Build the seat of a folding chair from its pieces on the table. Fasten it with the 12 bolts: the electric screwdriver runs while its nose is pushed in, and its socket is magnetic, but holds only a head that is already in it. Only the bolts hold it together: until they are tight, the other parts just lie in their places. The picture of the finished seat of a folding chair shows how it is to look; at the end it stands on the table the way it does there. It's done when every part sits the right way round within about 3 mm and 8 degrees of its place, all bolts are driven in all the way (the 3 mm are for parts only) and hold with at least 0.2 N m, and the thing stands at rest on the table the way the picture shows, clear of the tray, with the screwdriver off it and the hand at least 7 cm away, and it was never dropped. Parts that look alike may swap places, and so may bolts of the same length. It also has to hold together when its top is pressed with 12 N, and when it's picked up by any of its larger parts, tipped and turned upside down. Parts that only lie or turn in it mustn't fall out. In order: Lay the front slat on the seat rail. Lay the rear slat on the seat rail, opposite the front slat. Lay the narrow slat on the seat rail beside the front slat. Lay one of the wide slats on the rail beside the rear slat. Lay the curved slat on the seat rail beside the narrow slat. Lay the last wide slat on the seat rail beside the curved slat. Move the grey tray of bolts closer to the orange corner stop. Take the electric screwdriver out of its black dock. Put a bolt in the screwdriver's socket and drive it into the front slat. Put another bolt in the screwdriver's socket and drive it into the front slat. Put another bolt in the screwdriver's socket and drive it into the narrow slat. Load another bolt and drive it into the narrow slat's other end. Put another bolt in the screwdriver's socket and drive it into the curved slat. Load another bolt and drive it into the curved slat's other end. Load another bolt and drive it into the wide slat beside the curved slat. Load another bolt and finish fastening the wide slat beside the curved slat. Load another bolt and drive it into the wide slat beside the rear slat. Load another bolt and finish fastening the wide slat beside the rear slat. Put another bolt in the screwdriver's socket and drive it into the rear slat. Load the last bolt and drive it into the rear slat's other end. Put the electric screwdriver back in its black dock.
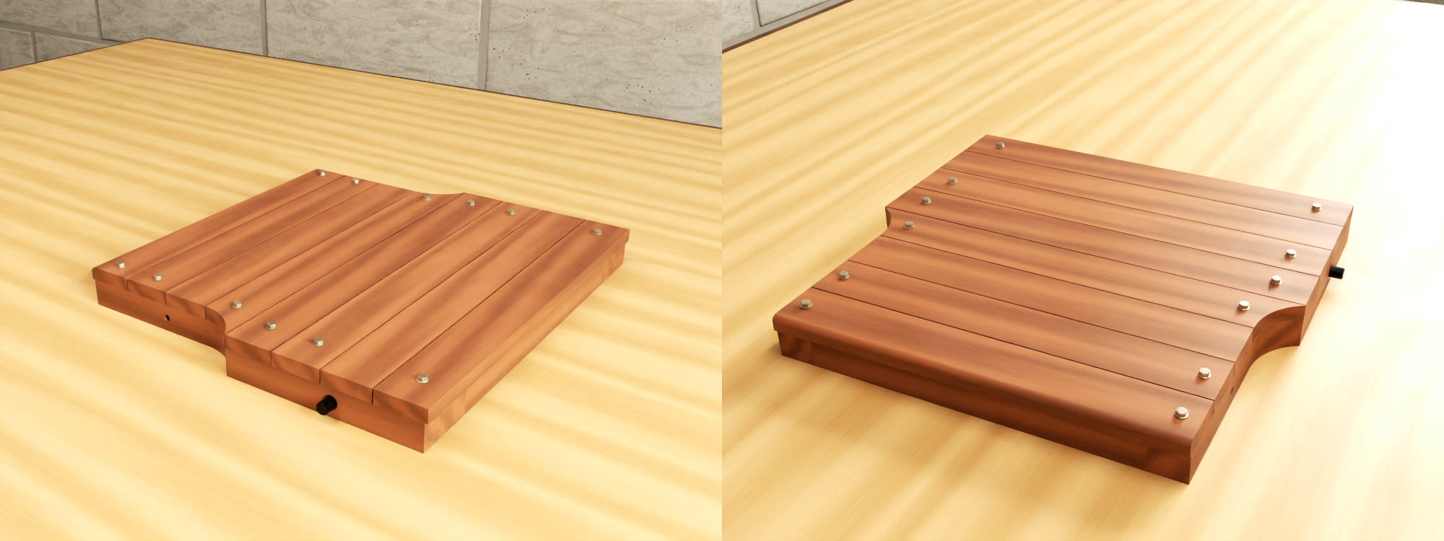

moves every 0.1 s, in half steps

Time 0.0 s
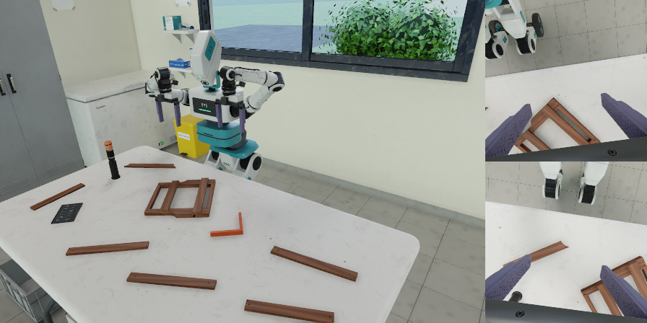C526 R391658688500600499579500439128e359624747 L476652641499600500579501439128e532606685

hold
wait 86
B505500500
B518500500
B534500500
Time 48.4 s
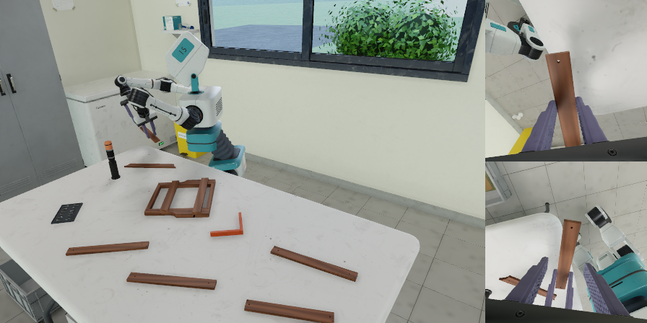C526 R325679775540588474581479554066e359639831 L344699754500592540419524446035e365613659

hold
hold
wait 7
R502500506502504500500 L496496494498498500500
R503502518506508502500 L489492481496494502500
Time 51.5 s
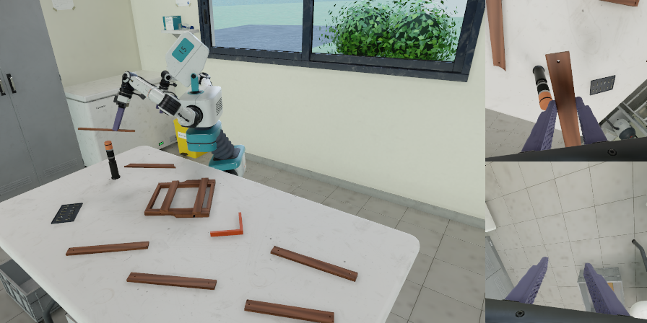C526 R335690854466594504549522416066e417645893 L330652654465588468526476407035e408615632

L549476400499456510500e576494500
R500500500 L553486403499456510500e582488510
L557498405501454510500e585486514
L565508407505454510500e578504508
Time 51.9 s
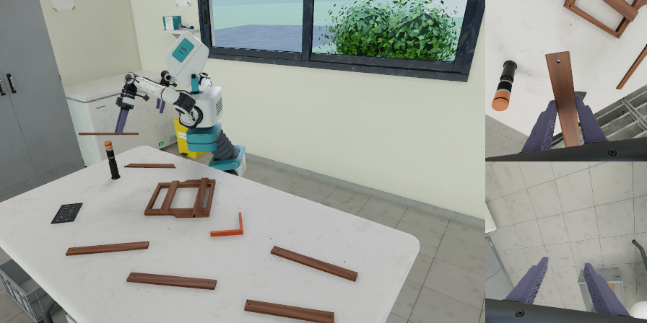C526 R335690854466594504549522416066e417645892 L341650633470586459557481420035e425614633

L571520414508454508500
L572532424508454508500
L570544434508454506500
L569554442510456507500
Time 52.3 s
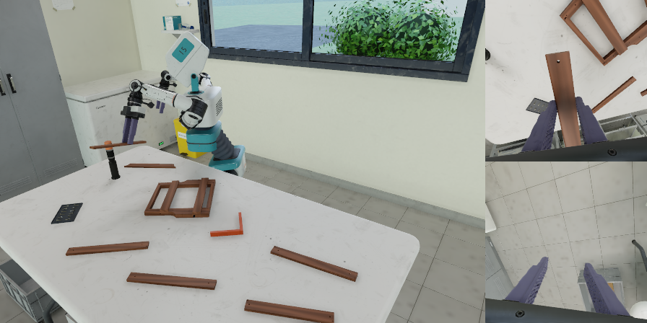C526 R335690854466594504550522416066e417645892 L356658618479587456581491442035e438621632

L569566450512458505500
L568576460514460505500
L564584471514464503500e550532509
L557586479514466503500
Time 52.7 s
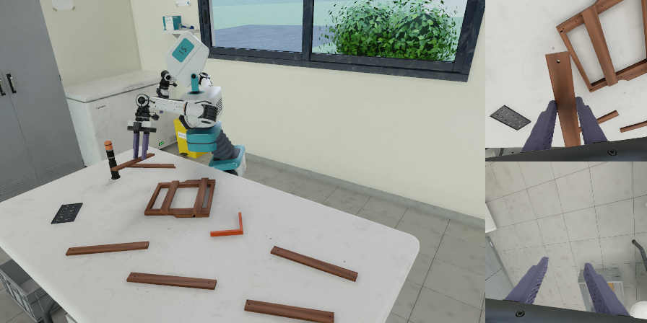C526 R335690854466594504550522416066e417645892 L370675609488591461594498467035e450628634

L551592487516468501500
L548596497516468501500
L542594504514472501500
L532590508514476501500
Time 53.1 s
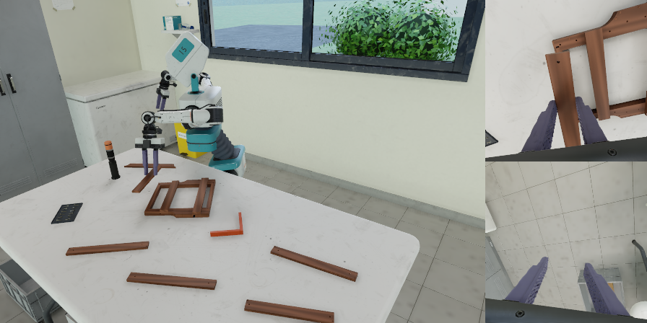C526 R335690854466594504550522416066e417645892 L380696609495595470599502489035e457632637

L524574507512480499500
L516550505508488498500
L508526504504494500500
L504510502
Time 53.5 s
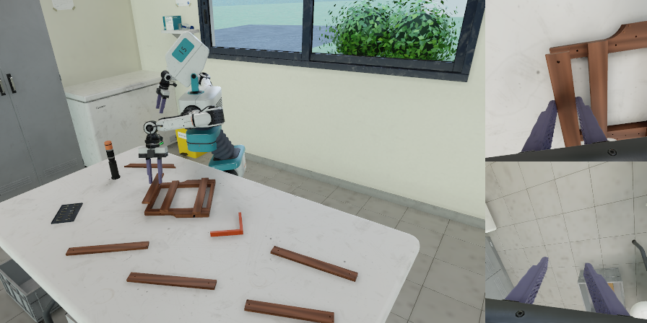C526 R335690854466594505549522416066e417645892 L383706610498597475600502498035e458633637

hold
hold
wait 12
L500502500
L500508500
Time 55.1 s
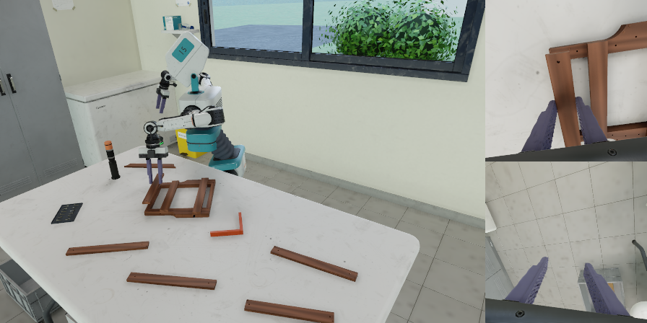C526 R335690854466594505550522416066e417645892 L383706610498597475600502498035e458633637

L498518502498500500500
L498528504e494508494
L500534504498498498500
L500532504
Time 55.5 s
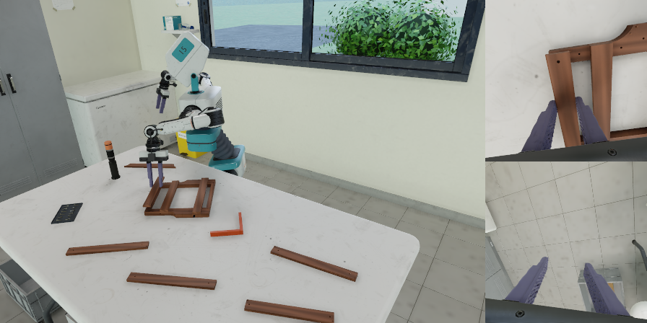C526 R335690854466594505549522416066e417645893 L383712610499596474600501499035e457634636

L500526502498500500500
L498518502
L500514502
L498508500
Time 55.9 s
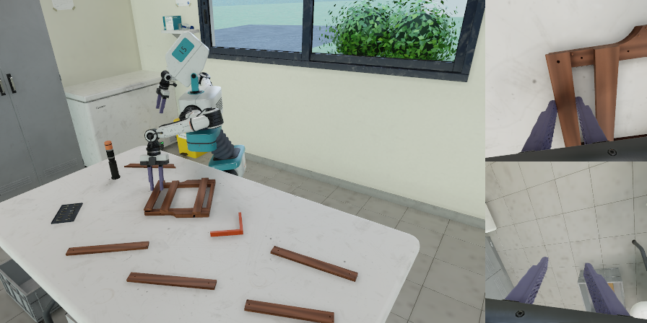C526 R335690854466594505549522416066e417645893 L382716611499596473600501499035e456635635

L500504498
hold
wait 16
L500502496
L500502494
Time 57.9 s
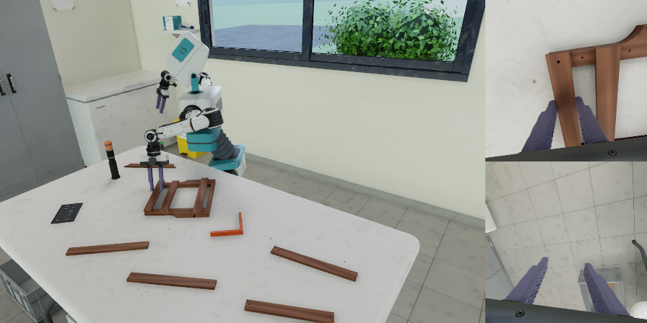C526 R335690854466594505549522416066e417645893 L382717610499596473600501499035e456635635

hold
L502502498
hold
L500500498
L500500498500500500514
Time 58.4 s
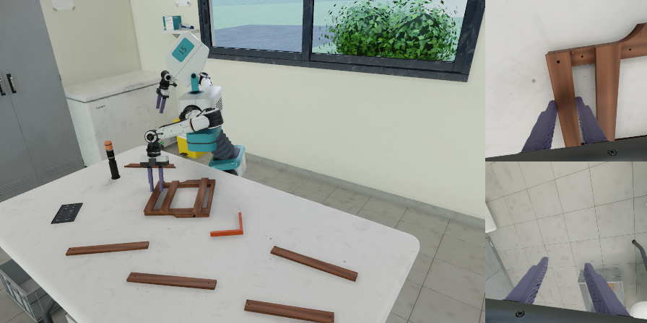C526 R335690854466594505549522416066e417645893 L382717610499596473600501499035e456635635

L500500498500500500509
hold
hold
hold
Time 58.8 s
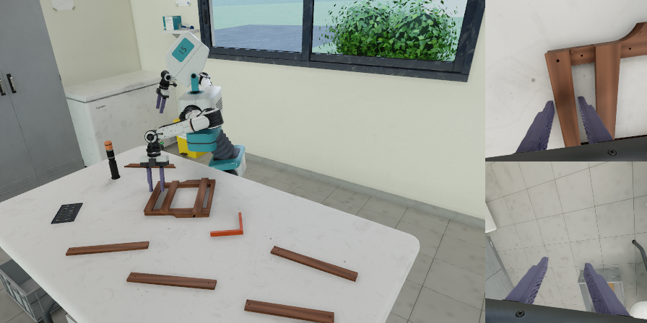C526 R335690854466594505549522416066e417645892 L382717610499596473600501499044e456635635

hold
L500498500
L500492500
L502478500
L500460500
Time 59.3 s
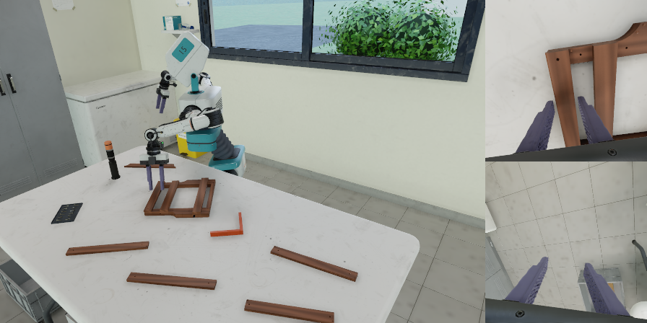C526 R335690854466594505549522416066e417645892 L383713610499596473600501499044e457634635

L498446500500500498522e504498504
L500440498
L500446498
L500458498
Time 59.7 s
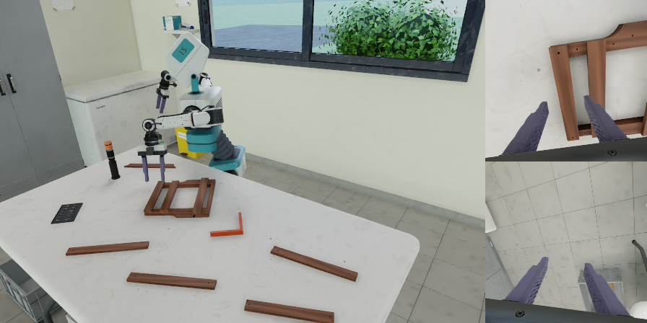C526 R335690854466594505550522416066e417645892 L382701610499596473600500498066e457633636

L500476500
hold
L500498500
hold
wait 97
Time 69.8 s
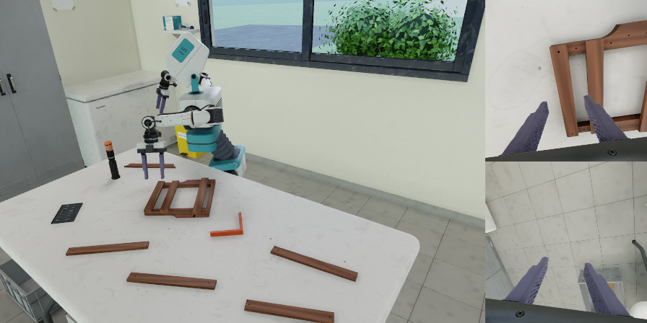C526 R335690854466594505549522416066e417645892 L382699610499596473600500498066e457632637

L494494508502506498500
L483488519502516498500
L468476534502530496500
L453464548504542496500
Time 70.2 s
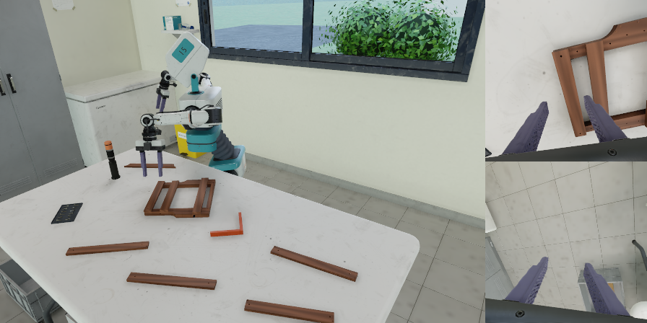C526 R335690854466594505549522416066e417645892 L379696614498597474599499486066e455632635

L445458559506550494500
L443456563506552494500e450510469
L443456565504554496500
L443454565504554498500
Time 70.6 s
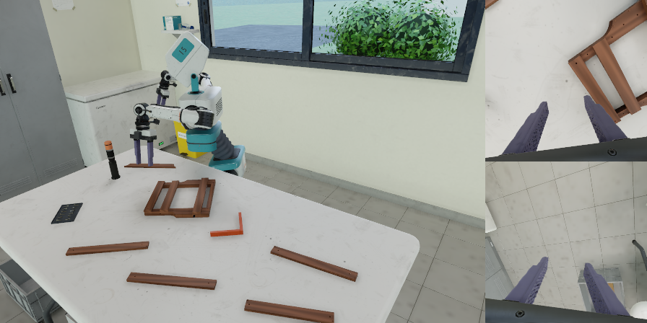C526 R335690854466594505549522416066e417645892 L366687627492598480586496449066e445634629

L443452565502554498500e441488483
L443452565502554498500e444466495
L445452565502556498500e444462499
L443452565502556500500e442470499
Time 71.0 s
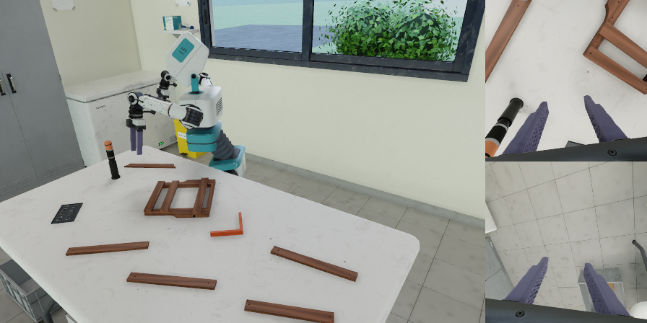C526 R335690854466594505549522416066e417645892 L354676641487598485558496419066e431629627

L442462567500554502500
L442470569498554504500
L442476567498554504500e438488503
L441482565498554504500
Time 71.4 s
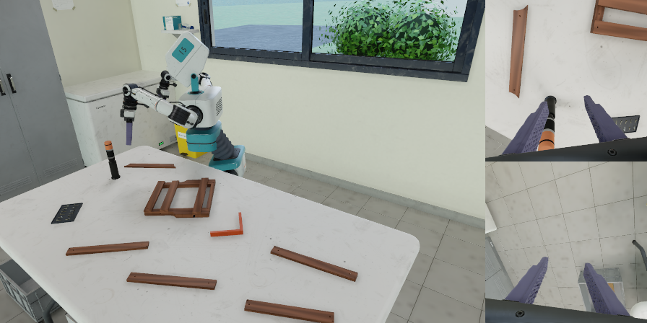C526 R335690854466594505549522416066e417645892 L342669656481598491520495402066e417625627

L439484563498554506500
L441486561498556506500
L441486563496556508500
L441484565494554508500e457468524
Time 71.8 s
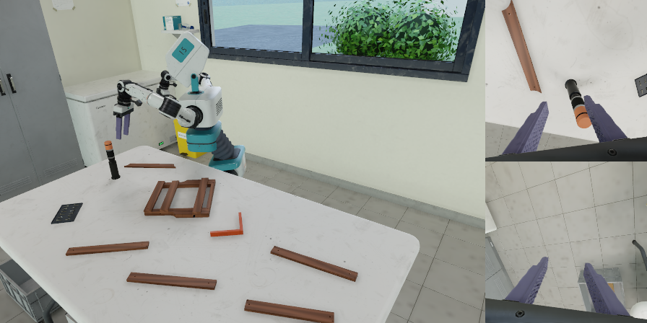C526 R335690854466594505549522416066e417645892 L329666670475597497479492403066e407617632

L441482565493554510500
L441482565493554510500
L445484561493550510500
L449484557493546510500
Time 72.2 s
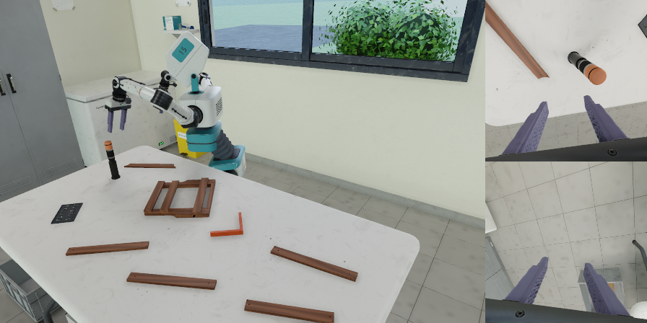C526 R335690854466594505549522416066e417645892 L317662684470595503443485419066e397610639

L462488544493536510500
L474492529496524508500
L485496513498512504500
hold
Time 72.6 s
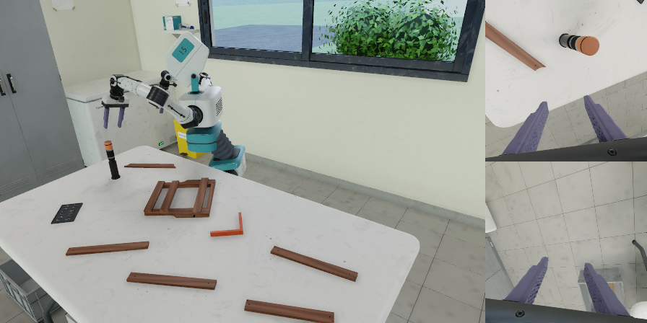C526 R335690854466594505549522416066e417645892 L311661691467594506429479433066e392608642

hold
hold
hold
hold
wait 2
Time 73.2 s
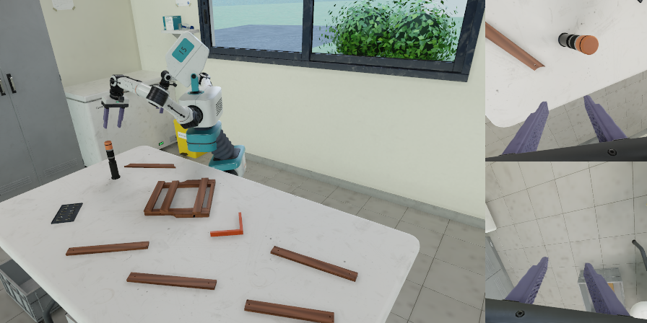C526 R335690854466594505549522416066e417645892 L311661691467594506429479432066e392608642

R502500502 L500500502 B500500496
R508500508500502500500 L495500512500502500500 B500500485
R521500521500506500500 L486500529500506500500 B500500470
R534500534500510500500 L480500545500510500500 B500500456
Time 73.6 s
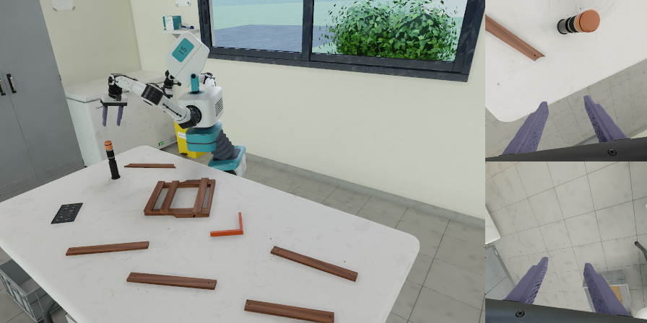C526 R345690863467594508541522412066e426646894 L305661703467594509423479439066e386606646

R542500538500512500500 L479500553500512500500 B500500445
R544500534500512500500 L483498551500512500500 B500500437
R539500526500510500500 L488500543500510500500 B500500431
R531500518500506500500 L494500536502506502500 B500500428
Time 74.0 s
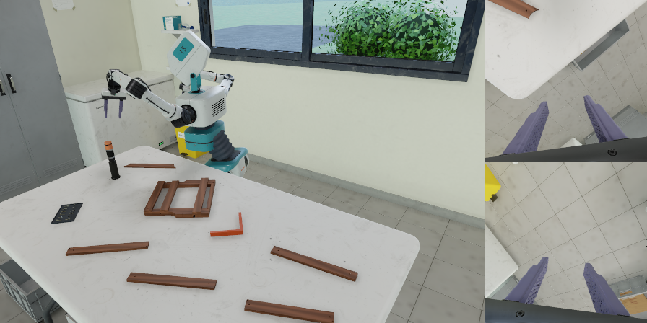C526 R377690884470594517516522404066e461650893 L296661741471594517410479463066e362603666

R520500509500504500500 L497500524502504502500 B500500428
L500500508 B500500432
R494500498 L500500492500500500500 B500500439
R480500493500496498500 L499500478500496500500 B500500450
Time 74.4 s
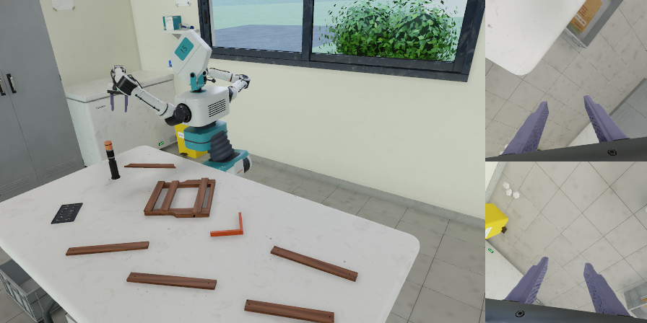C526 R404690894474594522495522403066e491650884 L296661770475594523404479482066e344603685

R464500490500492498500 L496500464502492500500 B500500462
R453500487500490500500 L495500452502490500500 B500500476
R447500487500490500500 L495500444500490500500 B500500490
R447500487500488500500 L495500444500488500500
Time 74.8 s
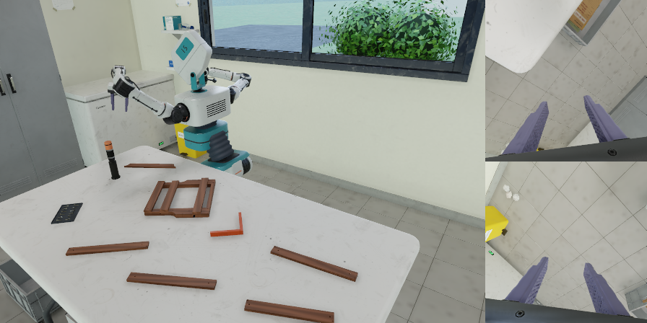C526 R403690893474594522497522402066e493648883 L296660768475594523404479480066e341606685

R455500488500490500500 L495500452500490500500
R472500493500494500500e480486505 L498500470500494500500
R488500497 L501500488
hold
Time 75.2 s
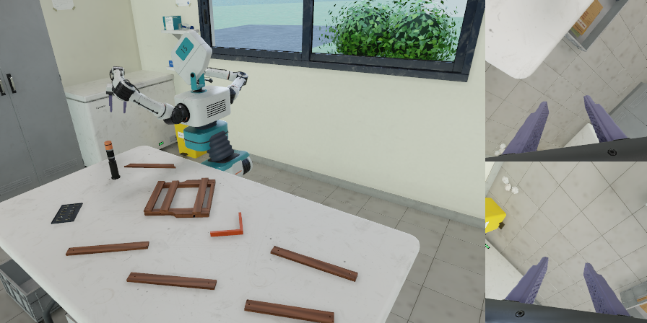C526 R397690892473594521501522402066e487645885 L295661762474594523405479476066e342608679

R498500500 L500500498
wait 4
R500500500
hold
hold
B498500500
